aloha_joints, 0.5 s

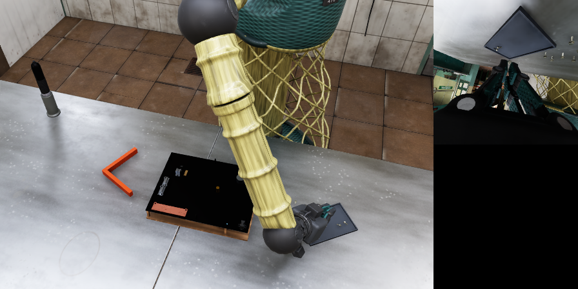R joints 111 42 13 84 15 -65 38, 690 -351 841, -22 81 -55, -97 -26 0, 6. Torso joints 700. Base. Camera 1093 -893 1762, -60 33 -73, 48 88 0
[1.930, 0.726, 0.231, 1.469, 0.255, -1.142, 0.665, 0.05, 0.700, 0.000, 0.000, 0.000]

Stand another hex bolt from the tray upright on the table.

[2.125, 0.663, 0.053, 1.671, 0.227, -0.774, 0.794, 0.03, 0.701, 0.000, 0.000, 0.000]
